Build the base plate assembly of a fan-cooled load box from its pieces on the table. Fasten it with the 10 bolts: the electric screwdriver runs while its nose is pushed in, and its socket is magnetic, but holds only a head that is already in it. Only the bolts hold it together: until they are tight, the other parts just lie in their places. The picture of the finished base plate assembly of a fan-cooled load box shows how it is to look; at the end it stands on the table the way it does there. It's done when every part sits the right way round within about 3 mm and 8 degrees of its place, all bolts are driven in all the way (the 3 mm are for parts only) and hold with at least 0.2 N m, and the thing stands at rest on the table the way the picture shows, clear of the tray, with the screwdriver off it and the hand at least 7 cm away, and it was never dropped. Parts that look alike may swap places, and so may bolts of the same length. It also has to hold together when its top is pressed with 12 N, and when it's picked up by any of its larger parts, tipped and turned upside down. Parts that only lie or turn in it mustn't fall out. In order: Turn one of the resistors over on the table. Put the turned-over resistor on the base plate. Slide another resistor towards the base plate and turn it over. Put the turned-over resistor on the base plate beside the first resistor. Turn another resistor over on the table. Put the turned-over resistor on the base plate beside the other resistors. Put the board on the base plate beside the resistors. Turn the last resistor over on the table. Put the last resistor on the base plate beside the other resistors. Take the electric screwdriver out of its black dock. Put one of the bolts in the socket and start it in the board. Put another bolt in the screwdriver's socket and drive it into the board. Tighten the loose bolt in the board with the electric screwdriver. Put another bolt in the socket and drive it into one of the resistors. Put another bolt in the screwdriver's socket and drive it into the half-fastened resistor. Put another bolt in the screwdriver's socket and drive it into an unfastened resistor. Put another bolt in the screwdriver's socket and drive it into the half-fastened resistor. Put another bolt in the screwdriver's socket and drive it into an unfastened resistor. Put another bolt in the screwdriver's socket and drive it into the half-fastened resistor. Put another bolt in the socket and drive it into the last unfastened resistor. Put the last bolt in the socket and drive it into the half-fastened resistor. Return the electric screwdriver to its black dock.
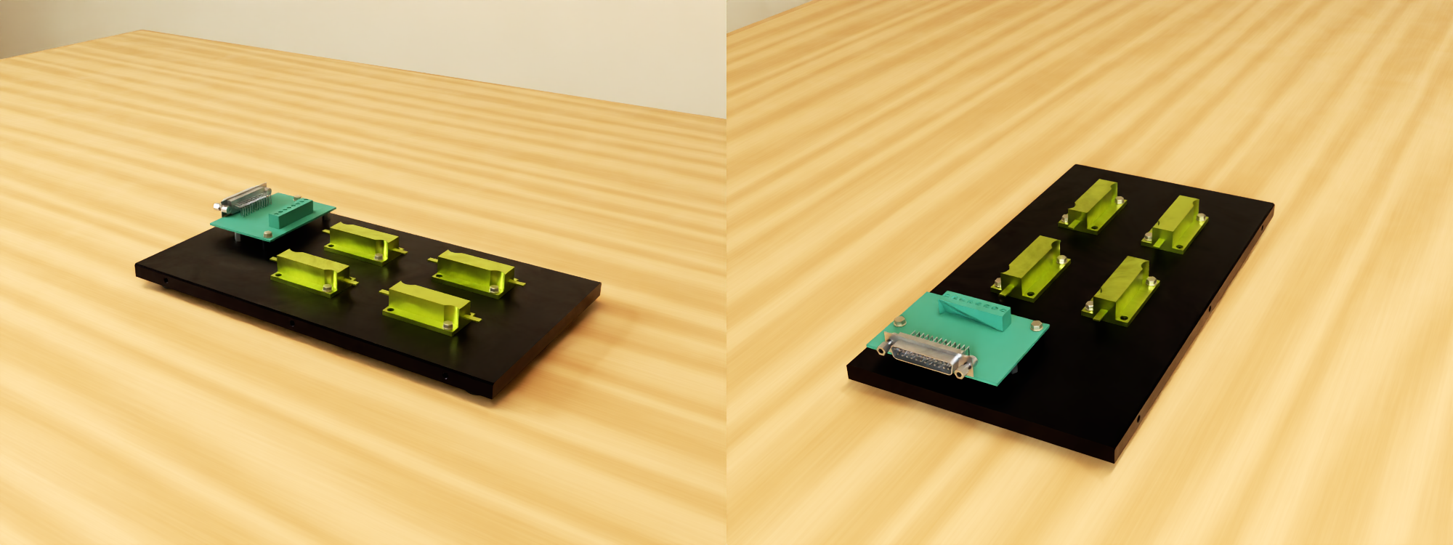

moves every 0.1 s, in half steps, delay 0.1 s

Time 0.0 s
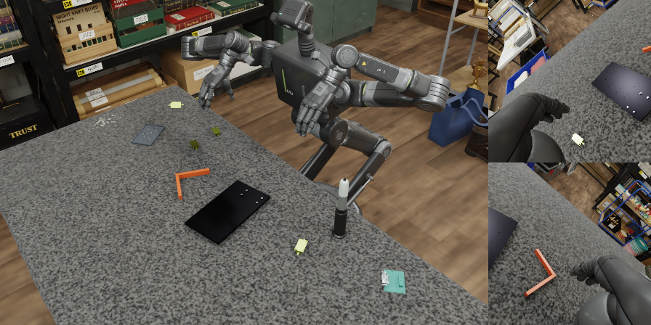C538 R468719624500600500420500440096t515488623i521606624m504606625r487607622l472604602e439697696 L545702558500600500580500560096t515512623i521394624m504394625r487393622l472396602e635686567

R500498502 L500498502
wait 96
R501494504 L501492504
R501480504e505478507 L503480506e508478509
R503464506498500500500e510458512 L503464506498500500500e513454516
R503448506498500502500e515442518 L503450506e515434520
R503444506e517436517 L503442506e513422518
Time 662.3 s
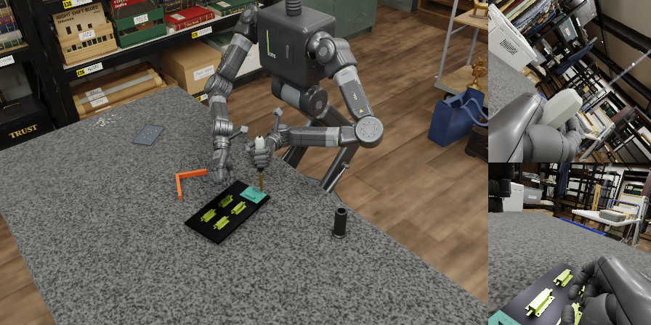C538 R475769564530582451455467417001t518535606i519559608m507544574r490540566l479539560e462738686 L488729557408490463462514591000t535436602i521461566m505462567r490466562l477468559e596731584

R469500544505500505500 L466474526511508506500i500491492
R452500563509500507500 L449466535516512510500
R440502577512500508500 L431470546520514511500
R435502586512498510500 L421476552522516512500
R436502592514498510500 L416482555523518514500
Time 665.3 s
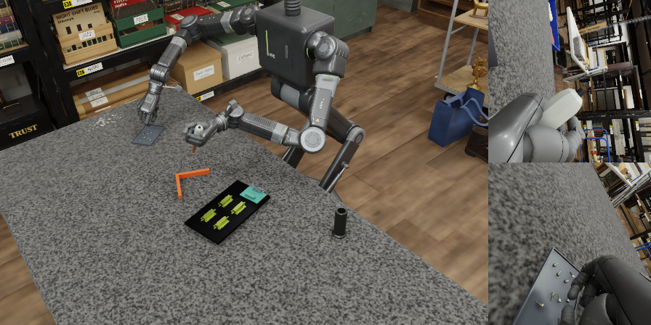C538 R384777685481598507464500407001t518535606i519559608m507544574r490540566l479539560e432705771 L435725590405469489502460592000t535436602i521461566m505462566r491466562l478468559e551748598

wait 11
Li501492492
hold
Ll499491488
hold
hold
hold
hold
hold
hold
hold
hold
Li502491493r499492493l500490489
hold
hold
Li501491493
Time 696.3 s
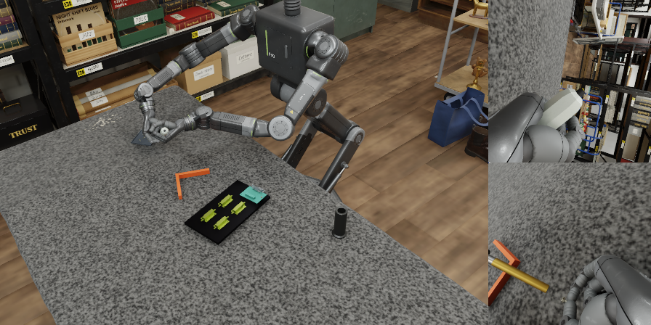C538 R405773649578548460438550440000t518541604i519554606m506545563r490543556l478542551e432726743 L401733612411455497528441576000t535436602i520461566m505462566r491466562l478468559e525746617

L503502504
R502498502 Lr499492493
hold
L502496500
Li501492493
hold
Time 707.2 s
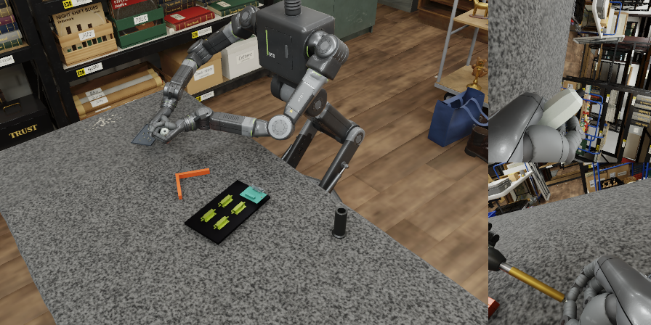C538 R405772644530565431406506465000t518541605i519554606m506545563r490543556l478542551e439731760 L401734612411455497527441576000t535436602i520461566m506462566r491466562l478468559e524745616

R506486487 Lm500490493
R508486487
R508486488
hold
R507488491
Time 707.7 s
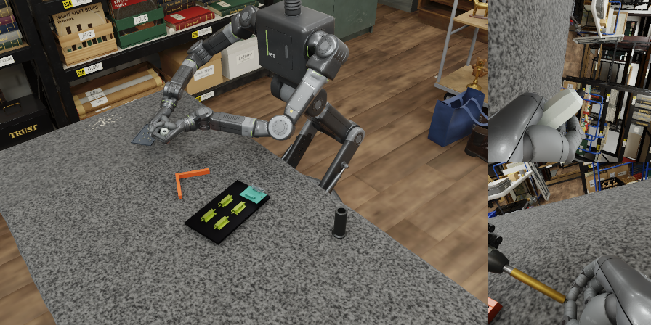C538 R405771643530566431406506466000t517541605i519554606m506545563r490543556l478542551e439731759 L401734612410456498527441576000t535436602i520461566m506462567r491466562l478468559e524745616

Lm500491492
Lr498493492
R505492495 Ll499491489
R504494499
R502496502
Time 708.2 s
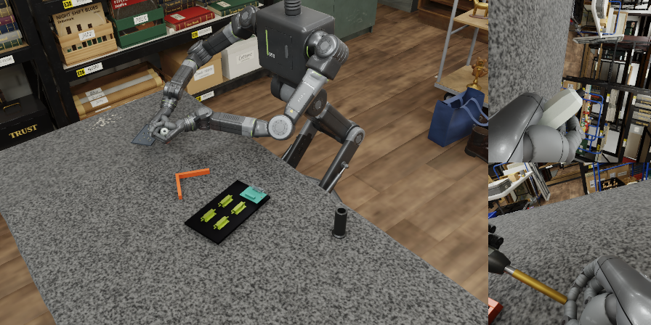C538 R405771642530565430406506465000t517541605i519554606m506545563r490543556l478542551e439731759 L401734612410456498527441576000t535436602i520461566m506462567r490466562l478468559e524745616

R501498504
R501498504
R502500502 Lm499491492r500493492
hold
hold
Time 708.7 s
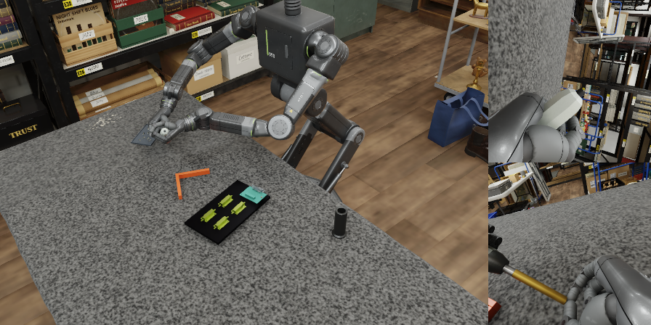C538 R405771644530565430406506465000t518541605i519554606m506545563r490543556l478542551e439731760 L401734613411455497527441576000t535436602i520461566m505462566r490466562l478468559e524745617

R502498500
hold
hold
Lm500491492
hold
hold
Ll500491488
hold
Lr499492493
hold
Li500491493
hold
hold
hold
Lm500491492
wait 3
Li501492492
R504498499t502506496i501495497 Lr499493492
Rt500501500i500499500
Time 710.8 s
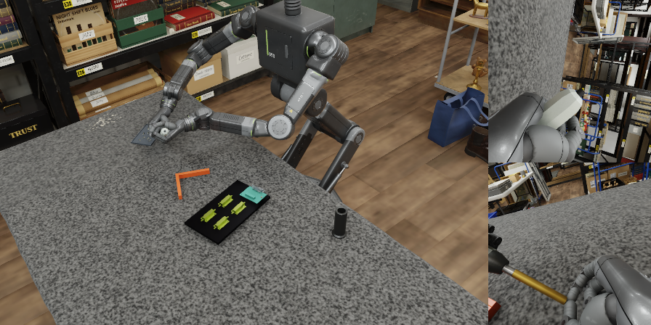C538 R405771644530565430406506465000t518541605i519554606m506545563r490543556l478542551e439731760 L401734613411455497528441576000t535436602i520461566m505462566r490466562l478468559e524745617

Rt500499500i500501500
Rt500498500i500502500 Li501491493
Rt500497500i500503500
hold
Rt500498500m500500501
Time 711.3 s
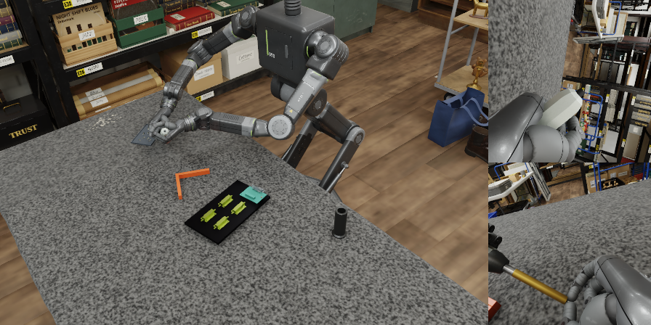C538 R405771644530565430406506465000t518539605i519556606m506545563r490543556l478542551e439731760 L401734613411455497528441576000t535436602i520461566m505462566r490466562l478468559e524745617

Rt500498501i499501501m500499505r500497503l500499501
Rt500497501i499502501m500498507r500498506l500498505
Rm500498508r500499505l500499504
Rt500498501m500498504r500500503l501499506 L504494497r500492493
Rm500500502r500500502 L508488488
Rm500500502l501499504 L520478476497498496500
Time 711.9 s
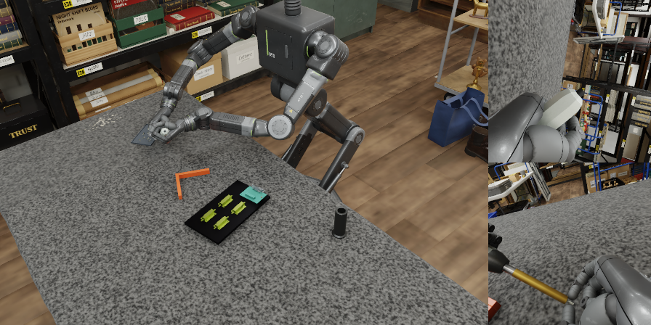C538 R405771644530565430406506465000t517535606i518559608m506542571r490541561l478540555e439731760 L401734613411455497528441576000t535436602i520461566m505462566r491466562l478468559e524745617

Rr500500502l500500502 L544468460491492493500
R505496495r500500502 L569464450484488489500e546502448
R512498486500498502500m500501502l500500501 L587466441479484483500
R523496470501492506500r500500502e494502479 L595468439475480482500l500490489
R538496449504486510500 L599472435472478480500
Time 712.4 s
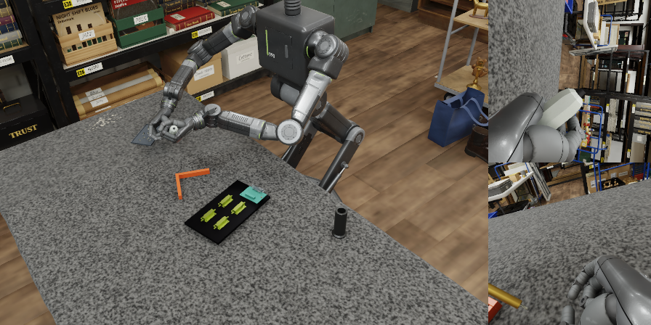C538 R406771642530565430407506465001t517535606i518559608m506542573r490540564l479539559e439731759 L413728603408461495517447583000t535436602i520461566m505462566r491466562l478468559e534746607

R549494431504482513500 L597474435470478481500r499493493e566492444
R557496417505480515500 L596474433470478481500
R560494413505478517500 L593476436472478480500
R562488410505476519500 L593478438472478480500i502491493e566482457
R564488408503476520500 L593484440470476481500
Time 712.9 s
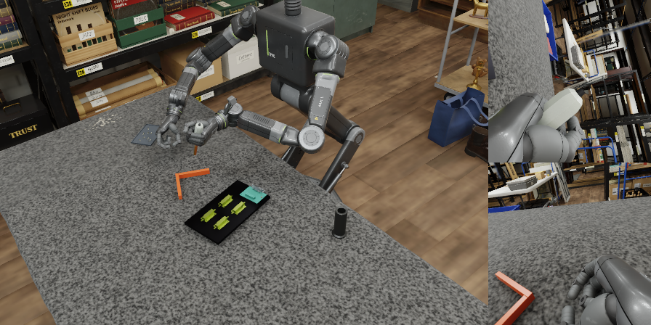C538 R418771625533571438413497450001t518535606i518559608m506543574r490540566l479539560e438735745 L437723586404475485493468595000t535436602i520461566m505462566r491466562l478468559e551744593

R562490410501478518500e501502419 L591490440470478481500
R564492412501478518500 L591496438470478481500l499491489
R567492414499476518500 L589500436470478479500e574472467
R567496416499476518500 L579512442472478480500i500491493
R567494414497476519500 L569528450475480484500m500490493r499493493
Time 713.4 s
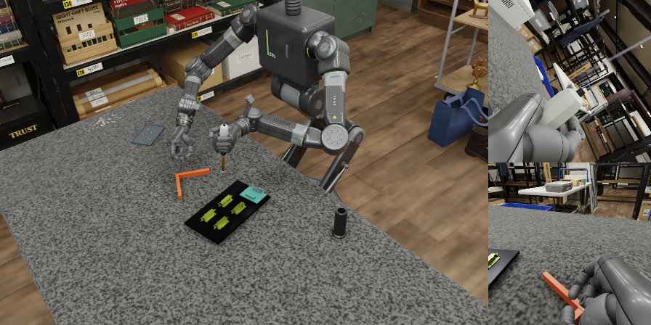C538 R434770603533577446427485434001t518535606i518559608m506543574r490540566l479539560e439736724 L460722570405487472472496596000t535436602i521461566m506462566r491466562l478468559e570738585

R563494414497478519500 L547542466484486489500
R562498412495478519500e522484411 L524546486491492493500e519502503
R559500415495478517500 L506538499
R554498422494480515500 L498524502
R544496438496484513500 L498512502
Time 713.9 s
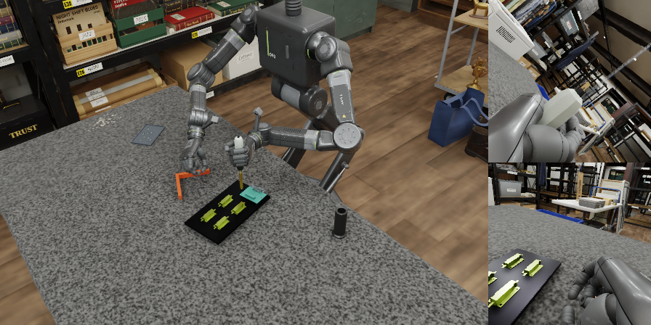C538 R450770580531581450446472421001t518535606i518559608m506543574r490540566l479539560e444733702 L471732562407491463462511592000t535436602i520461566m506462567r491466562l478468559e579737584

R532496458497488509500
R519496479497494505500
R507496493498498502500 Lm500491492
hold
hold
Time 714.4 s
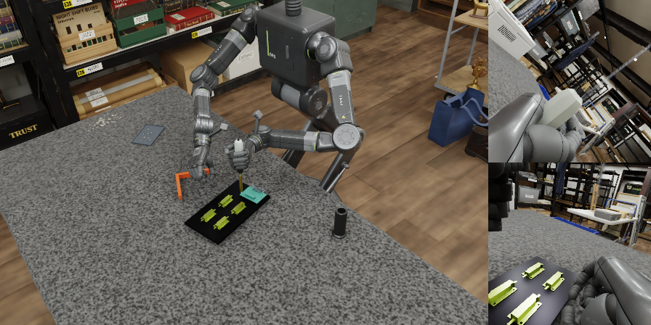C538 R457770570530582451455467417001t518535606i518559608m506543574r490540566l479539560e448730692 L470734562408491463462511592000t535436602i520461566m506462566r491466562l478468559e578738584

L500496502500500498500
hold
hold
hold
hold
Ll500490489
Lr499493492
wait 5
Lm499491493
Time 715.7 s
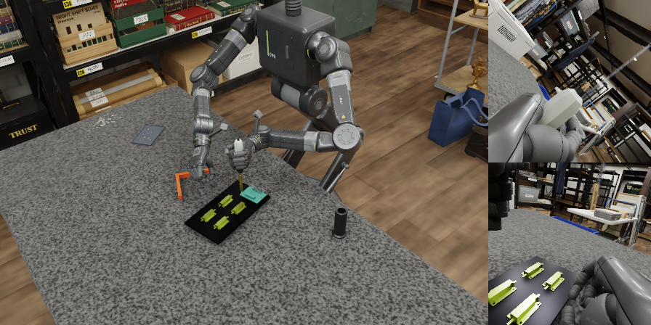C538 R457770570530582451455467417001t518535606i518559608m506543574r490540566l479539560e448729692 L470734562407491463462511592000t535436602i520461566m506462566r490466562l478468559e578738584

hold
hold
Lr499492493
Li502492492
hold
hold
hold
Lm500491492
Li500491493
Ll499491489
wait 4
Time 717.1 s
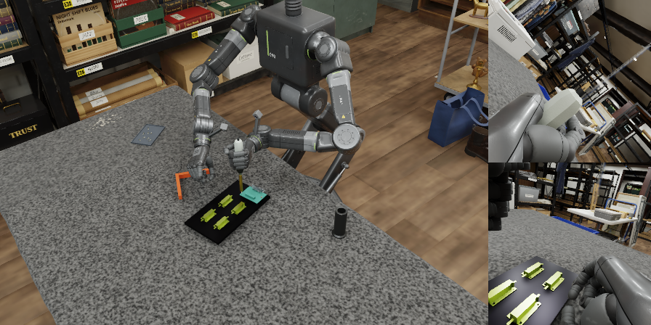C538 R457770570530582451455467417001t518535606i518559608m506543574r490540566l479539560e448729692 L470734562407491463462511592000t535436602i520461566m505462566r490466562l477468559e578738584

hold
hold
hold
hold
hold
hold
Ll500490489
hold
Lm500490493
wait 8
Lr500492493
Li501491493m500491492
hold
hold
hold
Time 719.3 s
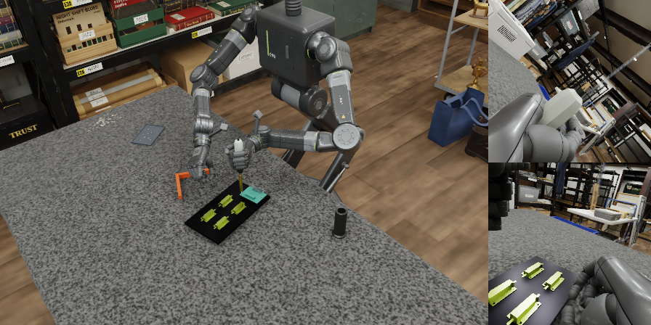C538 R457770570530582451455467417001t518535606i518559608m506543574r490540566l479539560e448729692 L470734562407491463462511592000t535436602i520461566m506462566r491466562l478468559e578738584

hold
hold
hold
hold
Lr499493492
hold
hold
Lr499493493l499491489
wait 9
Ll500490489
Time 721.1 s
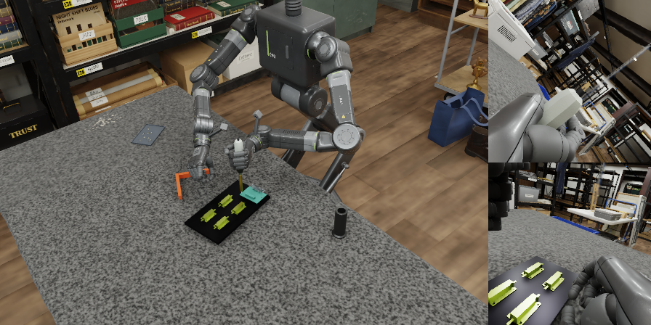C538 R457770570530582451455467417001t518535606i518559608m506543574r490540566l479539560e448729692 L470734562407491463462511592000t535436602i520461566m506462566r491466562l477468559e578738584

hold
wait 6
Lr499492493
hold
hold
hold
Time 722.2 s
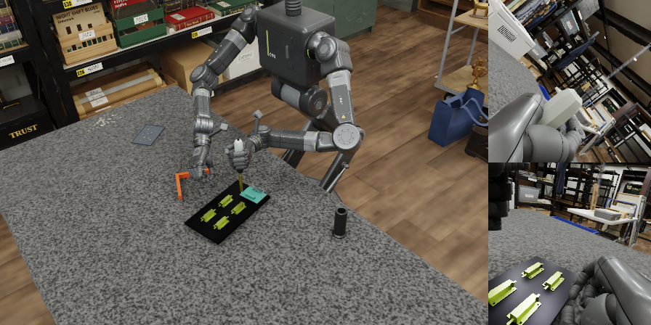C538 R457770570530582451455467417001t518535606i518559608m506543574r490540566l479539560e448729692 L470734562407491463462511592000t535436602i520461566m506462566r491466562l478468559e578738584

hold
hold
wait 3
L500498502
L500500502
L500502500
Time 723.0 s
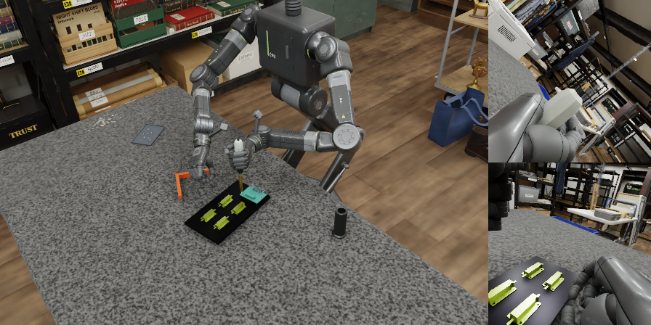C538 R457770570530582451455467417001t518535606i518559608m506543574r490540566l479539560e448729692 L470734562408491463462511592000t535436602i520461566m506462566r491466562l478468559e578738584

hold
L500500502
L499500504
L499502504l499491489
hold
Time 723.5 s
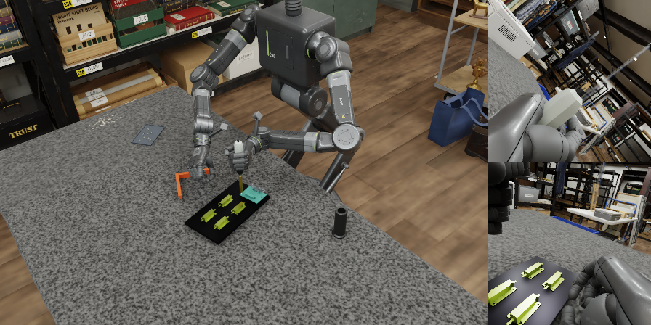C538 R457770570530582451455467417001t518535606i518559608m506543574r490540566l479539560e448729692 L470735562407491463462511592000t535436602i520461566m506462566r491466562l478468559e578738585

L500498502m499490493
hold
L500498502
L500498502
hold
L501498504
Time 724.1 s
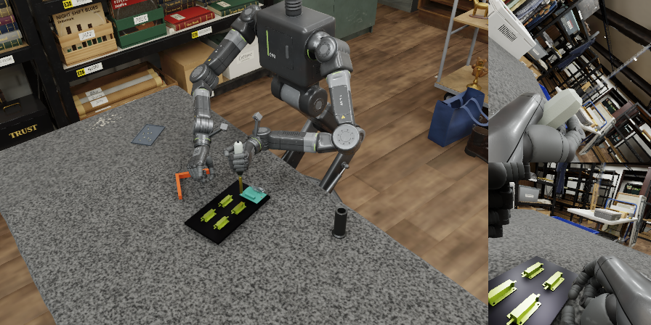C538 R457770570530582451455467417001t518535606i518559608m506543574r490540566l479539560e448729692 L470736561407491463462511592000t535436602i520461566m505462567r491466562l477468559e578739585

Lm500491492l500491489
hold
hold
hold
Lm500491493
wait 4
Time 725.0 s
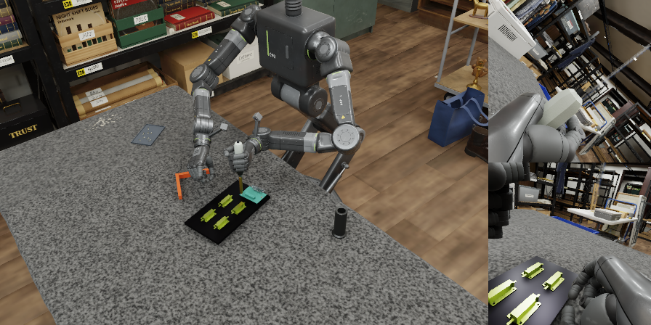C538 R457770570530582451455467417001t518535606i518559608m506543574r490540566l479539560e448729692 L470736562407491463462511592000t535436602i520461566m505462566r491466562l478468559e578739585

L500498502
hold
L500500502
L500500502
hold
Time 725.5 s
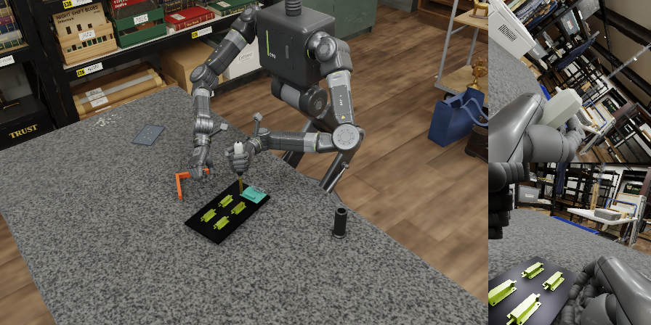C538 R457770570530582451455467417001t518535606i518559608m506543574r490540566l479539560e448729692 L470736561407491463462511592000t535436602i520461566m505462566r491466562l478468559e578739585

L500500502
hold
Li501492492
Lm501491492
hold
Lm500491492l500490489
hold
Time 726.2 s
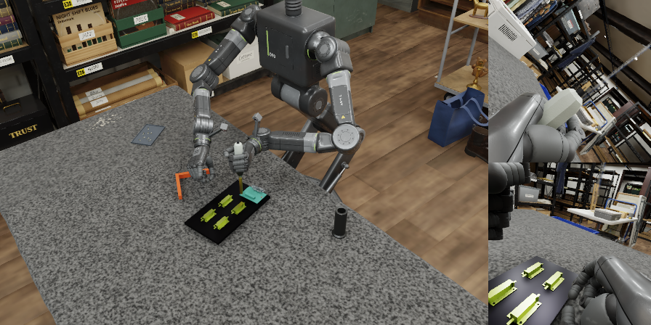C538 R457770570530582451455467417001t518535606i518559608m506543574r490540566l479539560e448729692 L470737561407491463462511592000t535436602i520461566m506462566r491466562l478468559e578739585

Lr499493492
hold
hold
Li501491493
L501504504
L501506504
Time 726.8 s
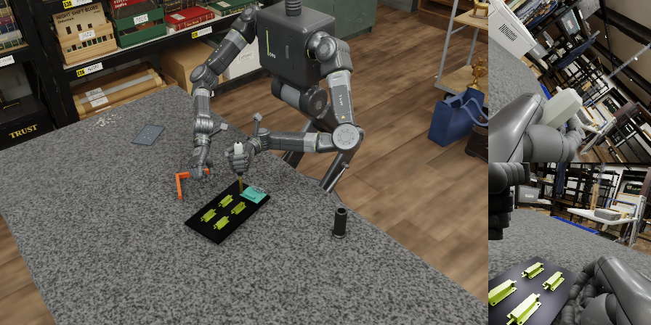C538 R457770570530582451455467417001t518535606i518559608m506543574r490540566l479539560e448729692 L470737561407491463462511592000t535436602i520461566m506462566r491466562l478468559e578739585

L501510504
Lr499492493
L500508502
Lm499490493
hold
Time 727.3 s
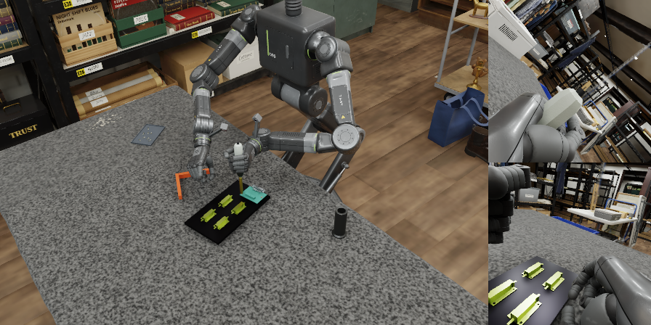C538 R457770570530582451455467417001t518535606i518559608m506543574r490540566l479539560e448729692 L470738561407492463462511592000t535436602i520461566m506462566r491466562l478468559e578739585

L500506502
L502506502
Ll499491489
hold
hold
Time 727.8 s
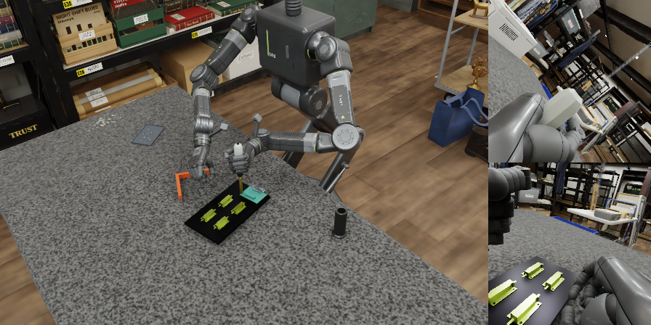C538 R457770570530582451455467417001t518535606i518559608m506543574r490540566l479539560e448729692 L470738561407492463462511592000t535436602i520461566m505462566r491466562l478468559e578739585

hold
hold
hold
L502506502
hold
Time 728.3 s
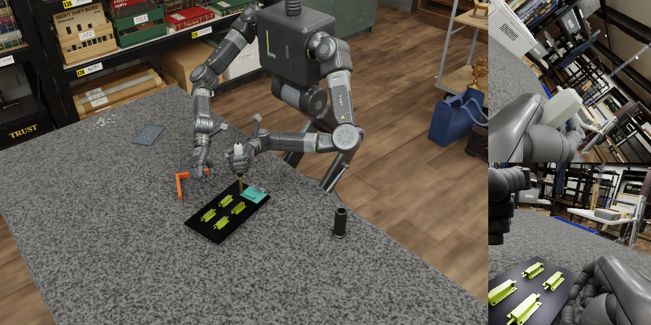C538 R457770570530582451455467417001t518535606i518559608m506543574r490540566l479539560e448729692 L470738561407492463462511592000t535436602i520461566m505462566r491466562l478468559e578739585

Lm500491492
L500506502
hold
Li500491493
L502506502
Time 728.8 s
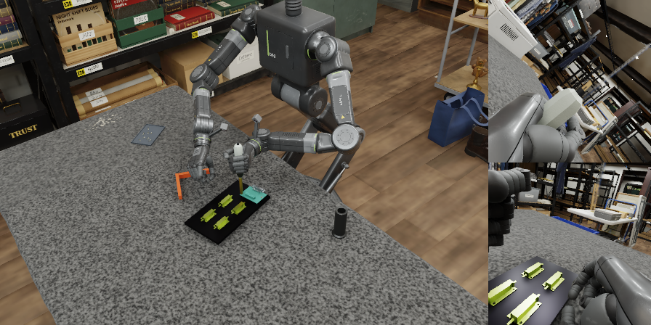C538 R457770570530582451455467417001t518535606i518559608m506543574r490540566l479539560e448729692 L470738561407492463462511592000t535436602i520461566m505462566r491466562l478468559e578739585

hold
L502508502
hold
hold
L503506504i501491493
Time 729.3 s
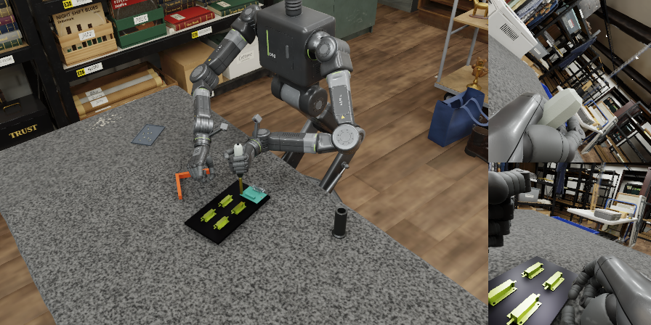C538 R457770570530582451455467417001t518535606i518559608m506543574r490540566l479539560e448729692 L470739561407492463462511592000t535436602i520461566m505462566r491466562l478468559e578739585

hold
hold
Ll500491489
L503506504
hold
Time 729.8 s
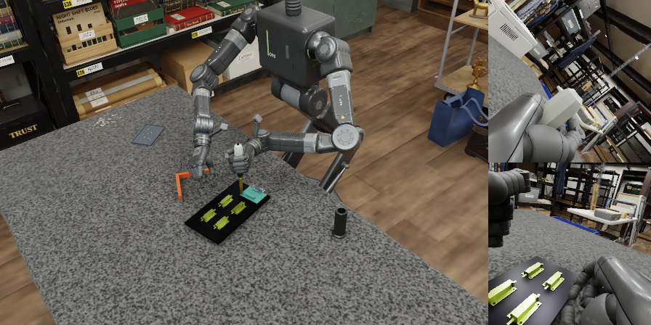C538 R457770570530582451455467417001t518535606i518559608m506543574r490540566l479539560e448729692 L470739562407492463462511592000t535436602i520461566m505462566r491466562l478468559e578739585

L502508502
hold
hold
R500498502 Lm500490493
hold
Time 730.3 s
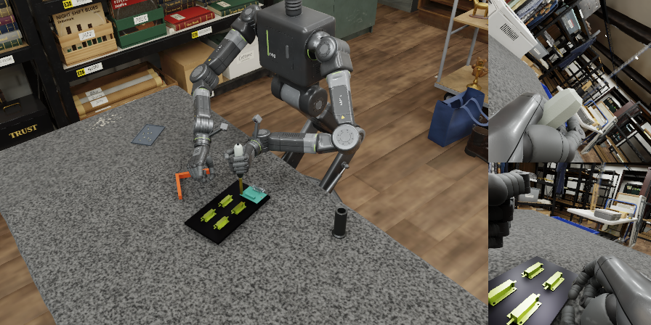C538 R457770570530582451455467417001t518535606i518559608m506543574r490540566l479539560e448729692 L470739562407492463462511592000t535436602i520461566m505462566r491466562l478468559e578739586

hold
hold
hold
hold
hold
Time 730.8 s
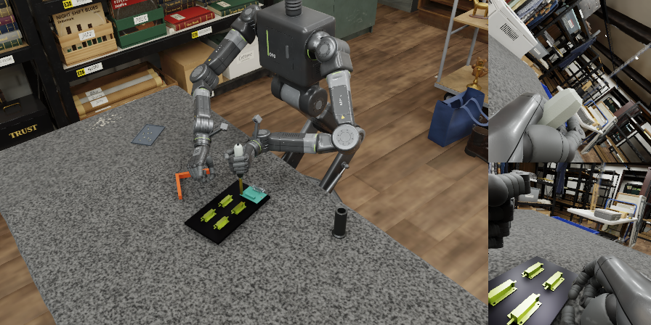C538 R457770570530582451455467417001t518535606i518559608m506543574r490540566l479539560e448729692 L470739562407492463462511592000t535436602i520461566m506462566r491466562l478468559e578740586

hold
Li501492492l500491488
hold
Lm499491492
hold
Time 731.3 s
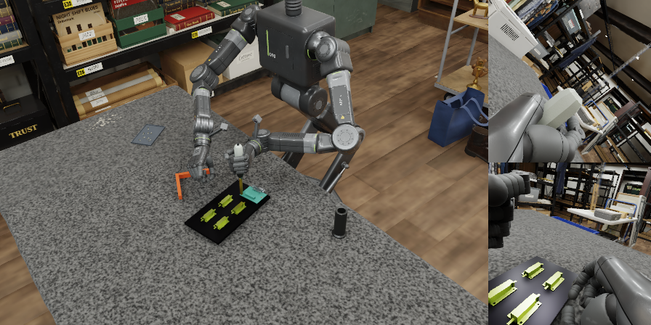C538 R457770570530582451455467417001t518535606i518559608m506543574r490540566l479539560e448729692 L470739562408492463462511592000t535436602i520461566m506462567r491466562l478467559e578740586

hold
hold
hold
hold
L502504502m500491492r499493492l499491488
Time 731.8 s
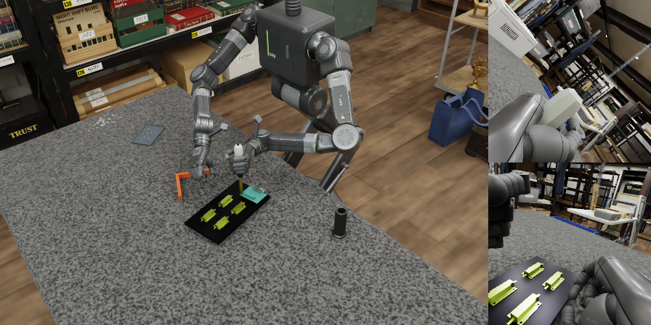C538 R457770570530582451455467417001t518535606i518559608m506543574r490540566l479539560e448729692 L470739562407492463462511592000t535436602i520461566m505462566r491466562l478467559e578740586

L502500502
L502494502
L502490502
L500478502m500491492
L500462502
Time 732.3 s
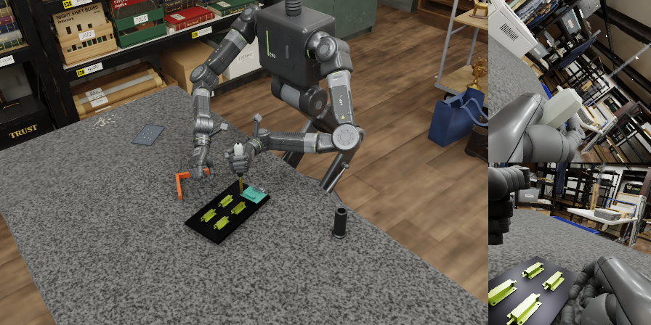C538 R457770570530582451455467417001t518535606i518559608m506543574r490540566l479539560e448729692 L470738562407492463462511592000t535436602i520461566m505462566r490466562l478468559e578739585

L500450502l500491488e500482486
L501460504
L501474504
L500486502
hold
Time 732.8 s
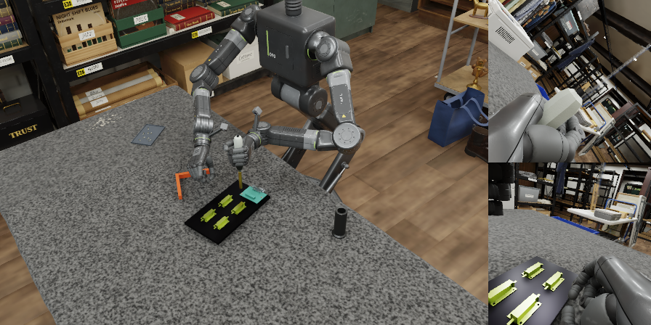C538 R457770570530582451455467417001t518535606i518559608m506543574r490540566l479539560e448729692 L470730561407491463462511592000t535436602i520461566m506462566r490466562l478468559e578737583

hold
L501496504
hold
hold
hold
hold
hold
hold
hold
Lr499492493
hold
hold
hold
hold
hold
hold
Lm499491493
hold
hold
hold
Lr500492493
hold
hold
hold
hold
hold
Lm500491493
Lr499492493
hold
hold
hold
hold
hold
hold
Lr498493493
hold
hold
hold
hold
hold
Lr500492493
hold
hold
hold
hold
Lm500491493l500490489
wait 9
Lr499493493
Lm500491492
hold
hold
hold
hold
Li501491493
Ll499491489
R504496501 L504496501
R522494496 L518496499
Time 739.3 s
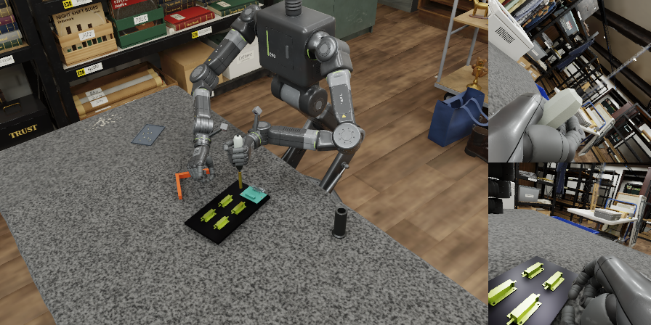C538 R457770570530582451455467417001t518535606i518559608m506543574r490540566l479539560e448729692 L470730561407491463462511592000t535436602i520461566m506462566r491466562l478468559e578737583

R543494491 L537496494
R568494484 L566494483
R578496481e536516476 L581498474m500491493
R572496482e528504473 L569514476
R551498487e517494479 L542528485
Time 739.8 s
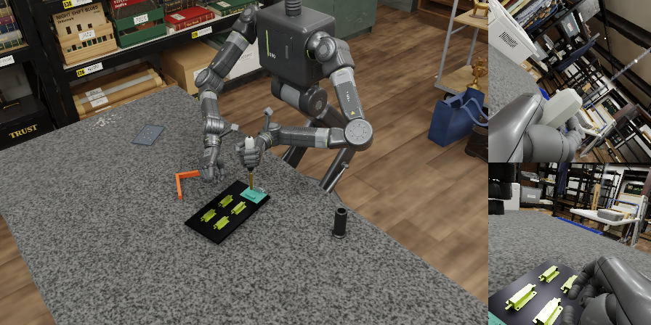C538 R469769567530582452455467417001t518535606i518559608m506543574r490540566l479539560e454733689 L482730558408491463462511592000t535436602i520461566m506462566r491466562l478468559e590731582

R524500496 L517528495
L506518501
L501508504l500491488
R500498502
Lm499491493
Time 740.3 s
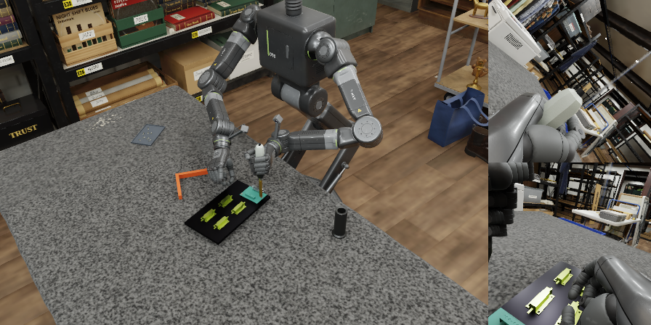C538 R475769565530582451455467417001t518535606i518559608m506543574r490540566l479539560e456733686 L488736556407491463462511592000t535436602i520461566m506462566r491466562l478468559e595730582

hold
L501496504
hold
hold
hold
hold
hold
hold
hold
hold
Lm500491493
hold
hold
hold
hold
Ll500490489
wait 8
Ll500491489
hold
Lm500491492
hold
hold
hold
hold
hold
hold
Li500491493l499491489
Lr498493493
hold
hold
Lm500491493
Li501491493r500493493
hold
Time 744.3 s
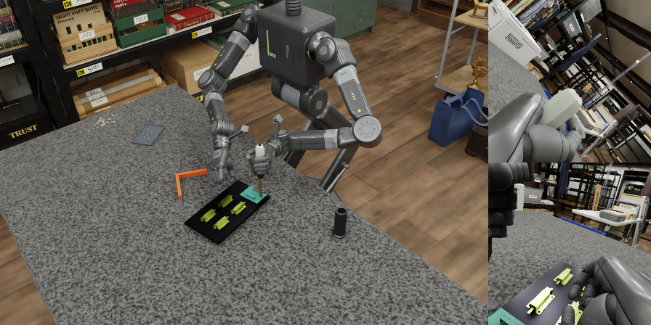C538 R476769565530582451455467417001t518535606i518559608m506543574r490540566l479539560e456733686 L488736556408491463462511592000t535436602i520461566m506462566r491466562l478468559e595730582

hold
Ll500491489
hold
hold
hold
hold
Li502492493
hold
hold
hold
hold
hold
Li500491493
hold
hold
hold
hold
Lm499491493
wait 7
Lm500491492
hold
hold
hold
hold
Li501492492
hold
hold
hold
hold
hold
Li501491493
hold
Ll501491488
hold
hold
L505500503m500490493
L507502503
L505504503l500491489
L501502504
